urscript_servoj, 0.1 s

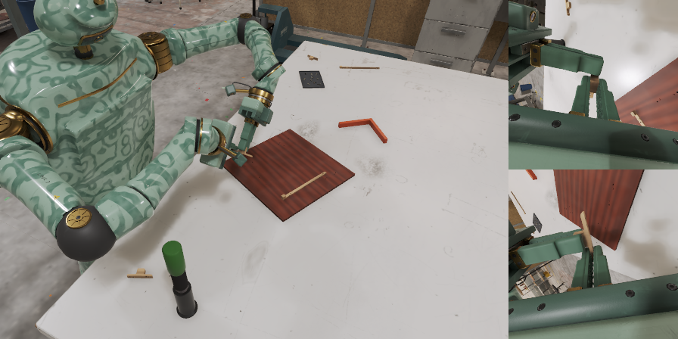R joints 100 20 -86 110 103 -57 105, 441 110 179, 0 71 -71, 0 -71 -71, 4. L joints 109 61 -94 118 138 -61 63, 466 128 188, 0 -71 -70, -1 70 -71, 11. Torso joints 212. Base. Camera 821 -532 792, -32 66 -68, 90 44 0
servoj([1.7398, 0.3567, -1.4929, 1.9224, 1.7948, -1.0023, 1.8280]) # right
rq_move(246) # right
servoj([1.8979, 1.0637, -1.6477, 2.0527, 2.4105, -1.0701, 1.1020]) # left
rq_move(230) # left
set_torso([0.212])
set_base([0.000, 0.000, 0.0000])

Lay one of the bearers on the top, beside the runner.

servoj([1.7409, 0.3577, -1.4925, 1.9238, 1.7964, -1.0029, 1.8289]) # right
rq_move(214) # right
servoj([1.8981, 1.0633, -1.6482, 2.0525, 2.4090, -1.0698, 1.1028]) # left
rq_move(255) # left
